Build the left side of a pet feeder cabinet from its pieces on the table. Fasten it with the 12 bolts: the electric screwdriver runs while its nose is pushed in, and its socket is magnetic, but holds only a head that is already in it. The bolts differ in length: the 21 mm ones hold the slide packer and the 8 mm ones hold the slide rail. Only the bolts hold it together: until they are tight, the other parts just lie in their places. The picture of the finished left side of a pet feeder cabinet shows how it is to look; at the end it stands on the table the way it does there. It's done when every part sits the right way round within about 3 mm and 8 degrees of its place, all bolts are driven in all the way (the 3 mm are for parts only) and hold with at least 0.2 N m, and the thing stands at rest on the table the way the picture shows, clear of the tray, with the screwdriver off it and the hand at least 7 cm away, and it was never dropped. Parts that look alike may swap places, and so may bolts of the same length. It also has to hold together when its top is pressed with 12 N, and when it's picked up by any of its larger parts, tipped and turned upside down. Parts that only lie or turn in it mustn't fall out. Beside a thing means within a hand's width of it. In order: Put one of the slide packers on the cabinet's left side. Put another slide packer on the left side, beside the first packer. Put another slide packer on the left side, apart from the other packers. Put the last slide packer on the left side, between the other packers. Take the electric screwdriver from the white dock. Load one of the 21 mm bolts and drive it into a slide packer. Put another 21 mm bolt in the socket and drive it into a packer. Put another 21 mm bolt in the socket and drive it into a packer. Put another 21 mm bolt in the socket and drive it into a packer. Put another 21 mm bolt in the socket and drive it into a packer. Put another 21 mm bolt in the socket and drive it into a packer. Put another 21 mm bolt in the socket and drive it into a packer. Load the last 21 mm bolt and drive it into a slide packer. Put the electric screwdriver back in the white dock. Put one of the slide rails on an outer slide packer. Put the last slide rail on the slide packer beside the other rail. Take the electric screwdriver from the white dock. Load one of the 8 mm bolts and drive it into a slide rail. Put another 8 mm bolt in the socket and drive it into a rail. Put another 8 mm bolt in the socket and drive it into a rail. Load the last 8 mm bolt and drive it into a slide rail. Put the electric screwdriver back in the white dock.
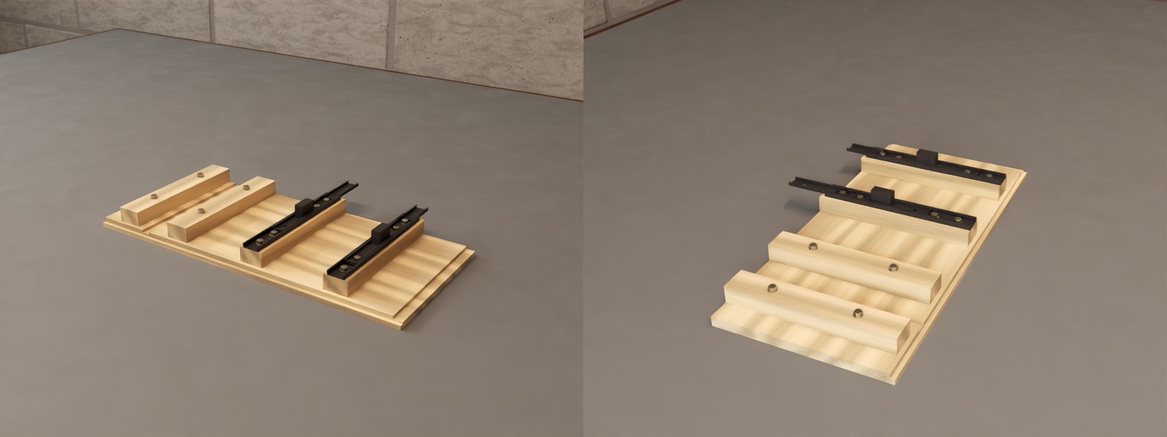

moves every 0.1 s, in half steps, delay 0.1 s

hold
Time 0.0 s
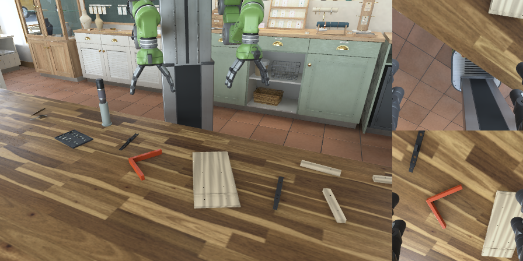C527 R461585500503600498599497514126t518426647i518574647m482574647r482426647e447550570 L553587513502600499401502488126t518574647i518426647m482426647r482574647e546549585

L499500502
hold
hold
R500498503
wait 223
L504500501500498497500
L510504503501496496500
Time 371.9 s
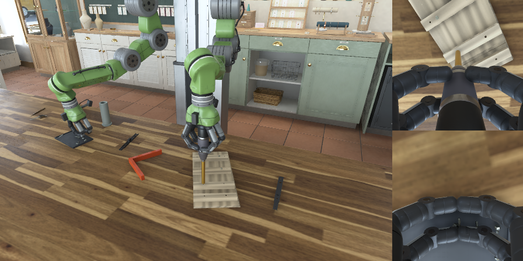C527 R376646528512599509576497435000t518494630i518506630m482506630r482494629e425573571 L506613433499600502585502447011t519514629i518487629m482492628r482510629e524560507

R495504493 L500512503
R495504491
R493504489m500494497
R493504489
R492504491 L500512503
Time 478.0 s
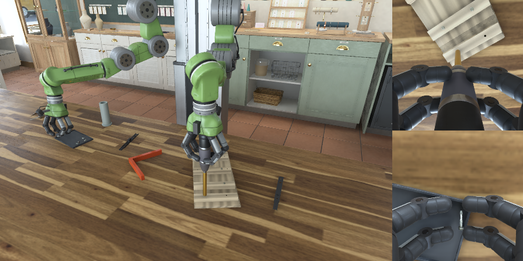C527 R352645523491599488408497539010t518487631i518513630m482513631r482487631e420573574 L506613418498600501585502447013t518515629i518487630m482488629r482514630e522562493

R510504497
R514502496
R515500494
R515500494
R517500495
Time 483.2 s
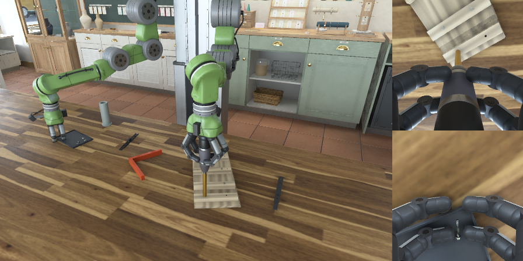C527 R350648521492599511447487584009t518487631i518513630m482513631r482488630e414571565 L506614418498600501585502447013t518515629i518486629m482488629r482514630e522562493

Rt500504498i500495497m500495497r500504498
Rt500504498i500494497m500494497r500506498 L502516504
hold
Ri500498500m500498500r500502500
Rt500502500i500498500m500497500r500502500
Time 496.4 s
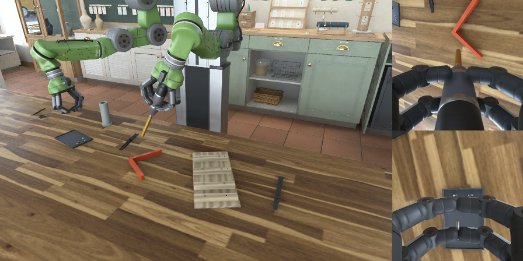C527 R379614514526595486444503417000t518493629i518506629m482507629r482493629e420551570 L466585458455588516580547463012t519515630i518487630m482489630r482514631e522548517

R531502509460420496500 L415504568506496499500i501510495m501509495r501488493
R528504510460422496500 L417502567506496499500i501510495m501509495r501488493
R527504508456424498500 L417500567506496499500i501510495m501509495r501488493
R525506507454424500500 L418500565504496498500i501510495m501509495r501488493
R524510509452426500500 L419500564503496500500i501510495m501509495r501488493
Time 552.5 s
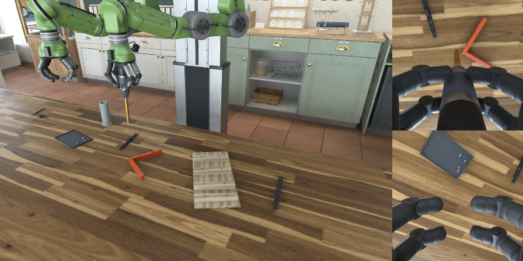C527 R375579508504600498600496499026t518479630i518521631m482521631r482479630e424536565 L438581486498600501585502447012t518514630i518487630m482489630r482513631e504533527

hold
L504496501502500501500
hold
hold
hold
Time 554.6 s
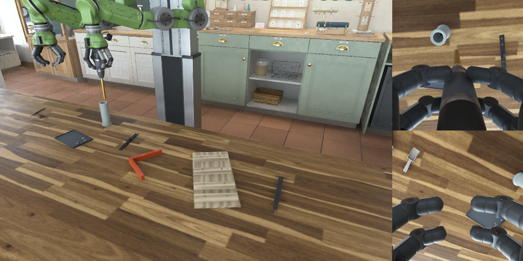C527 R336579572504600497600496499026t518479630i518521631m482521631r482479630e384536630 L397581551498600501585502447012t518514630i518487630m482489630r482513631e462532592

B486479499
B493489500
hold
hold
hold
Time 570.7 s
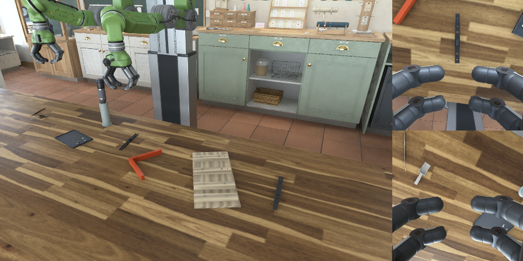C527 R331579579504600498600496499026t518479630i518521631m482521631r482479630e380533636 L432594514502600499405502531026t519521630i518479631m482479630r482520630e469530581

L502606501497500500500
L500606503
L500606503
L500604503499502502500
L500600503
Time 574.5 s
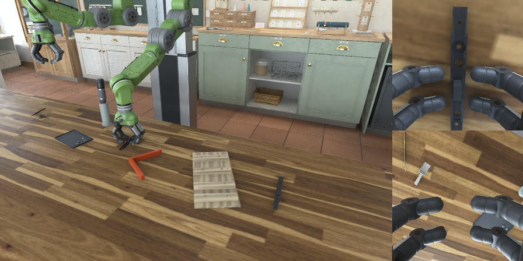C527 R331579579504600498600496499026t518479630i518521631m482521631r482479630e380534636 L431652514502600499405502531023t519519630i518480630m482480630r482520630e465553574

Lt500493497i500510495m500510495r500490495
Li500508497m500508497r500492497
Lt500496499i500506498m500506498r500495498
Lr500495499
Lr500494498
hold
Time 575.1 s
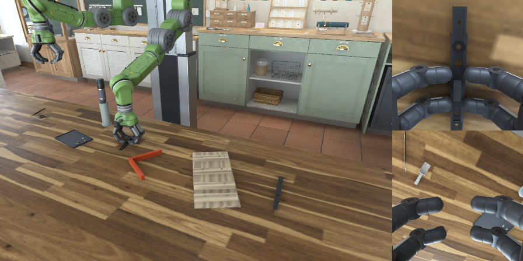C527 R331579579504600498600496499026t518479630i518521631m482521631r482479630e380534636 L431652514502600499405502531011t519513629i518487628m482487628r482513628e465553574

hold
hold
hold
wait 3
L502496501r500494497
L502490501e503508505
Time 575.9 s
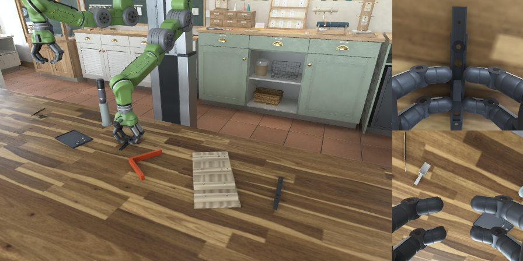C527 R331579579504600498600496499026t518479630i518521631m482521631r482479630e380534636 L431652514502600499405502531011t519513629i518486628m482487628r482513628e465553574

L502484501
L502476501
L500466500
L500466503
L502470501
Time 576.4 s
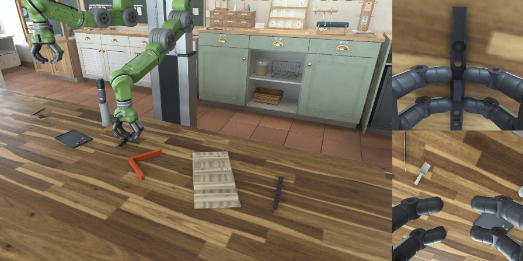C527 R331579579504600498600496499026t518479630i518521631m482521631r482479630e380535636 L431646513502600498405502531011t519513629i518487628m482487628r482513628e466553576

L502482501
L502490501
hold
hold
L502500501
hold
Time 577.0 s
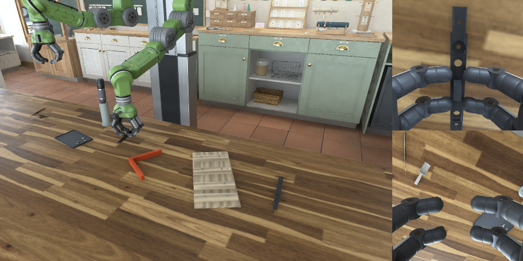C527 R331579579504600498600496499026t518479630i518521631m482521631r482479630e380535636 L431643514502600499405502531011t519513629i518487628m482487628r482513628e466552577

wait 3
Lr500494496
hold
L504498501
L517496498500506500500e508510503
L533494493500516500500
L557490486500528500500
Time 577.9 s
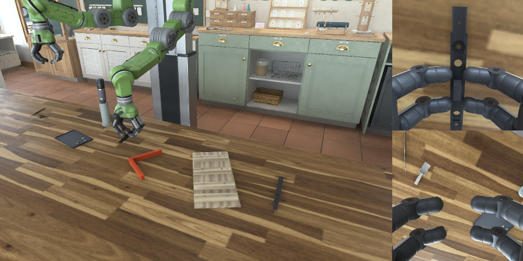C527 R331579579504600498600496499026t518479630i518521631m482521631r482479630e380535636 L434643513502600499407502536011t519513629i518487628m482487628r482513628e468553578

L576486478499538502500t500498499
L590486477500542500500
L594486478500544500500
L594484478500546500500
L594484478500548500500
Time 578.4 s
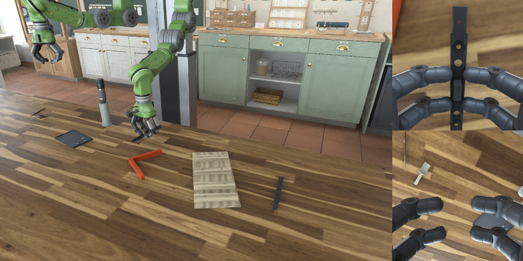C527 R331579579504600498600496499026t518479630i518521631m482521631r482479630e380535636 L454640507500600498423501564011t519513629i518487628m482487628r482513628e476554579

L594484478500548497500
L595484476498546499500
L594484475500546500500
L594484475500546500500
L593484476500546497500
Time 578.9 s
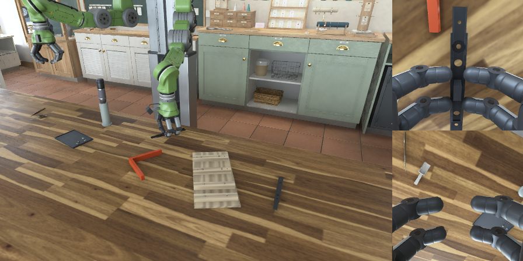C527 R331579579504600497600496499026t518479630i518521631m482521631r482479630e380535636 L480636499499600498460501592011t519513629i518487628m482487628r482513628e486554576

L593484476498546499500
L589484478500544500500
L582486480500542500500
L561488484500532497500
L540492491500520497500
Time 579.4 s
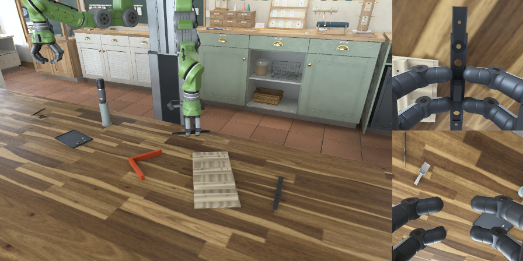C527 R331578579504600498600496499026t518479630i518521631m482521631r482479630e380535636 L500633494498600498493502600011t519513629i518487628m482487628r482513628e493553571

L518496496
hold
hold
hold
hold
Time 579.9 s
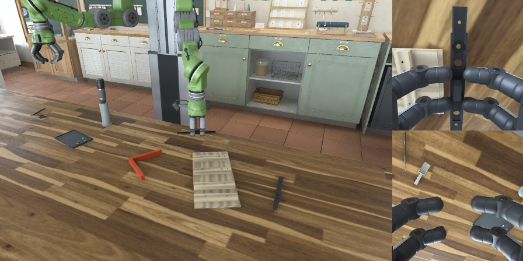C527 R331579579504600498600496499026t518479630i518521631m482521631r482479630e380535636 L503632493499600498499502600011t519513629i518487628m482487628r482513628e495552569

B504505500
B513515500
B523528500
Lt500498500i500506497 B529536501
B530537501
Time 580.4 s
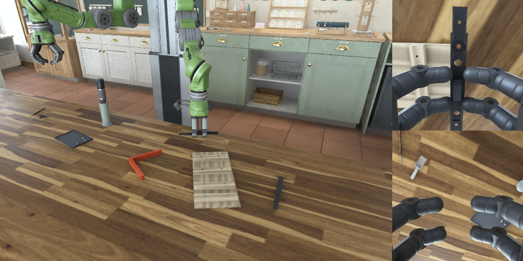C527 R336579569504600497600496499026t518479630i518521631m482521631r482479630e385535625 L508631483499600498499502600011t519513629i518487628m482487628r482513628e500552558

B525531501
Lt500498499r500493496 B515519500
L495486516497502500500i500505497
hold
hold
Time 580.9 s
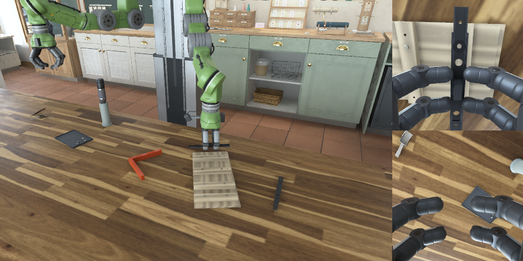C527 R342578557503600498600497499026t518479630i518521631m482521631r482479630e390535615 L513632471498600498500502600010t519513629i518487628m482487628r482513628e505553549

hold
Lr500494496
hold
hold
hold
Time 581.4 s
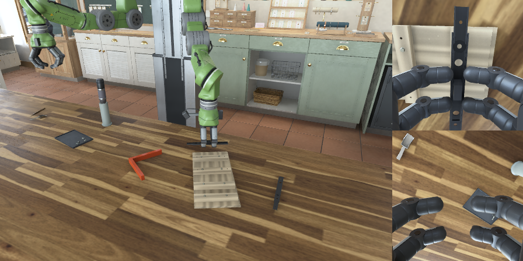C527 R342579557504600498600496499026t518479630i518521631m482521631r482479630e390535614 L513633471498600498500502600010t519513629i518488628m482487628r482513628e505553548

hold
hold
hold
L500510500
L500524500
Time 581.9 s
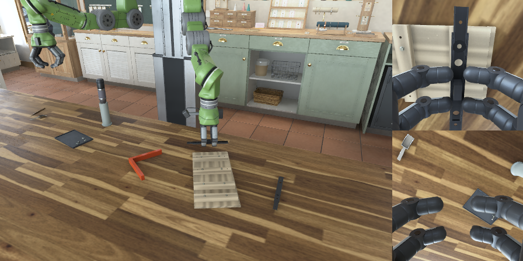C527 R341578558504600497600496499026t518479630i518521631m482521631r482479630e390535615 L513632472498600498500502600010t519513629i518488628m482487628r482513628e505553548

L503540502
L502550504500498500500
L502544507
L499528504498500499500
L499512502i500504498
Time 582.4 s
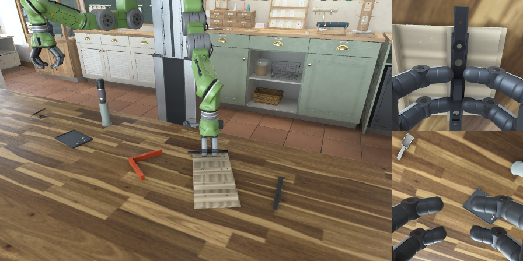C527 R342578558504600498600496499026t518479630i518521631m482521631r482479630e390535615 L514643472499600499499501600010t519513629i518488628m482487628r482513628e505555546

L499504502
hold
hold
hold
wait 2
Lt500497498m500505498
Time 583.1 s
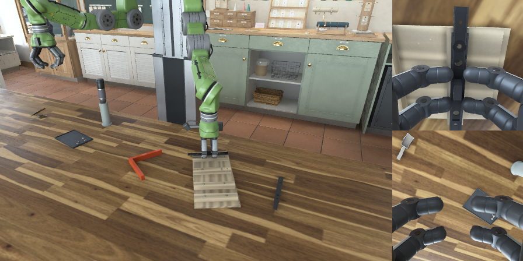C527 R341578558504600498600496499026t518479630i518521631m482521631r482479630e390535615 L513644472499600498499502600010t519513629i518488628m482487628r482513628e505555546

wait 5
Lr500495497
hold
hold
hold
hold
L502502501500498500500
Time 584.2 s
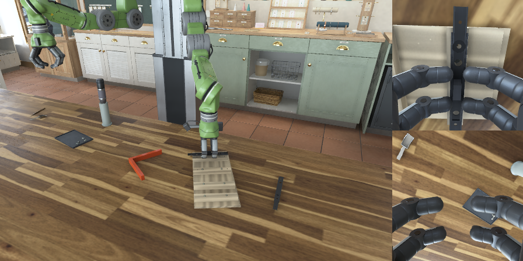C527 R341579558504600498600496499026t518479630i518521631m482521631r482479630e390535615 L513644472499600498499502600010t519513629i518487628m482487628r482513628e505555546

L502506501499496502500
L502506501
L499504502
L499502502500500500500
L499502502
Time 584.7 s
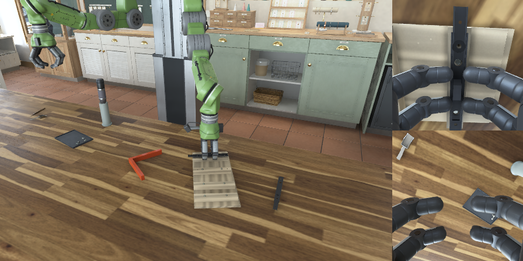C527 R341578558504600498600496499026t518479630i518521631m482521631r482479630e390535615 L513645472498600498497502600010t519513629i518487628m482487628r482513628e505555546

hold
Li500505497
L500498503
hold
Lr500495498
Lt500499499i500503498m500503498r500497498
Lt499500500i500501499m500502499r500498499
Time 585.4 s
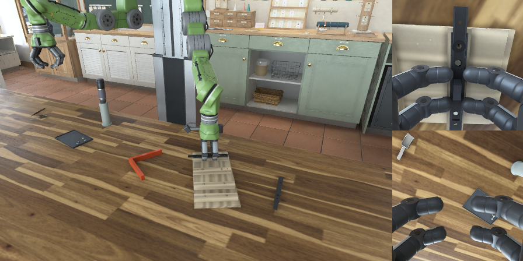C527 R341578558504600498600496499026t518479630i518521631m482521631r482479630e390535615 L513646472498600498497502600010t519513629i518487628m482487628r482513628e505555546

Lt500501500m500501500r500499500
Li500499500m501500500r500500501
Lm500499500r500501500
Lt500498500i500501501m500502500r500498500
Li500501501m500501500r500499500
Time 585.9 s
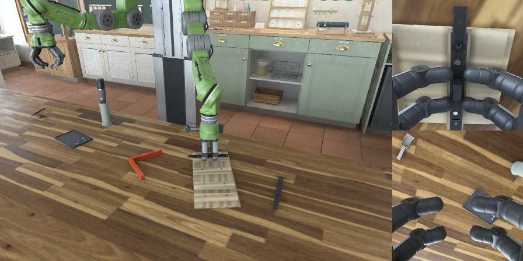C527 R341578558504600498600496499026t518479630i518521631m482521631r482479630e390535615 L513646472498600498497502600011t518514629i518487628m482487628r482513628e505555546

Lm500501501
Lm500502500
Lt500498500i500502499r500498500
hold
hold
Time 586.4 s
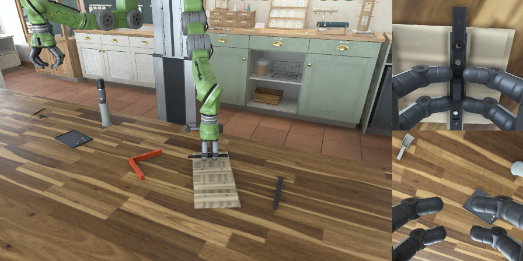C527 R341579558504600498600496499026t518479630i518521631m482521631r482479630e390535615 L513646472498600498497502600010t518512630i518487629m482487629r482513629e505555546

hold
hold
Lt500499499
hold
hold
Lr500499500
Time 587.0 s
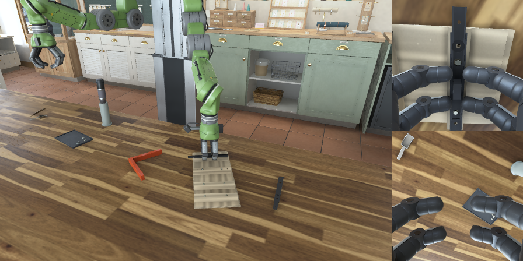C527 R341578558504600498600496499026t518479630i518521631m482521631r482479630e390535615 L513646472498600498497502600010t518513630i518487629m482487629r482513630e505555546

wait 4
Li500501500
hold
hold
L502502501
hold
Lt500499500
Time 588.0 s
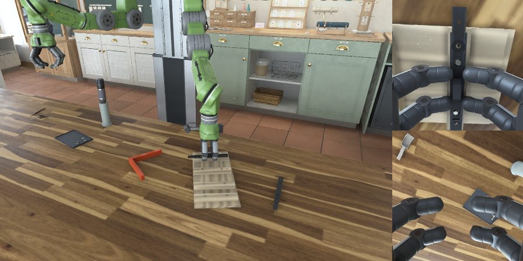C527 R341578558504600498600496499026t518479630i518521631m482521631r482479630e390535615 L514646472498600498497502600010t518513630i518487629m482487629r482513630e505555545

hold
L502502504r500498499
Lm500501500
hold
L499502504
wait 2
L499502502
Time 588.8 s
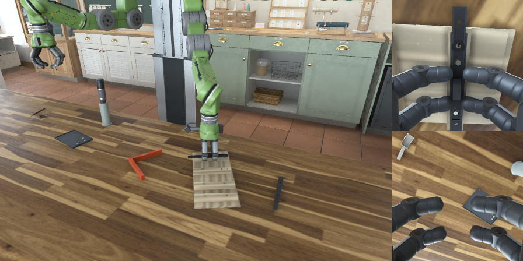C527 R341578558504600498600496499026t518479630i518521631m482521631r482479630e390535615 L513646472498600498497502600010t518513630i518487630m482487629r482513630e505555546

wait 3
L502502501
hold
L500502503
Lm500501500r500499500
Lt500501500i500499500m500499500r500501500
hold
Lt500502500i500498500m500498500r500502500
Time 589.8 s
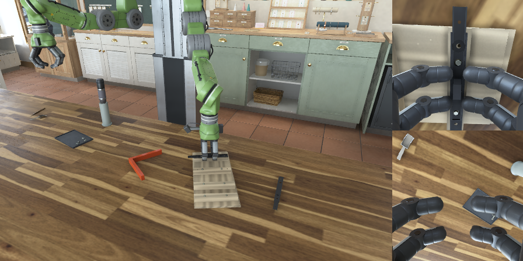C527 R341579558504600498600496499026t518479630i518521631m482521631r482479630e390535615 L513646472498600498497502600010t518513630i518487629m482487629r482513629e505555545

Lt500503500i500497500m500497500r500503500
Lt500505500i500495500m500495500r500505500
Lt500506501i500494501m500494501r500506501
Lt500506501m500496501
Lt500503500
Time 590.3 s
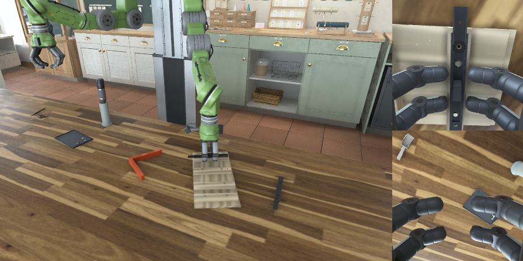C527 R341578558504600498600496499026t518479630i518521631m482521631r482479630e390535615 L513646472498600498497502600022t518519630i518481630m482481629r482519630e505556545

Lt500501500m500499501
hold
Lr500501500
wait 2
L500488503
L500476503
L502466501
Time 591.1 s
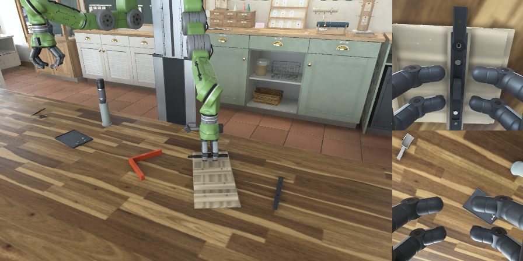C527 R341578558504600498600496499026t518479630i518521631m482521631r482479630e390535615 L514644472498600498497502600026t518521631i518480630m482479631r482521630e505555546

L499464502
L499472502
hold
hold
hold
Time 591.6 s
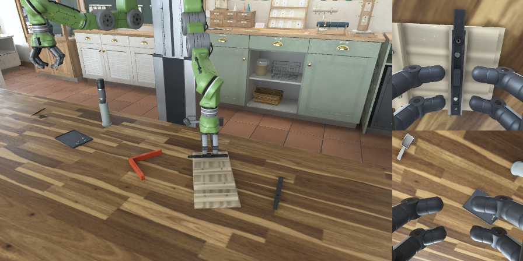C527 R341579558504600498600496499026t518479630i518521631m482521631r482479630e390535615 L513639472498600498497502600026t518521631i518480630m482479631r482521630e505554547

hold
hold
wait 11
L499502502t500498500i500501500m500502500r500499500
L500508500t500497499i500503499m500503499r500497499
L500516503498502499500m500503499
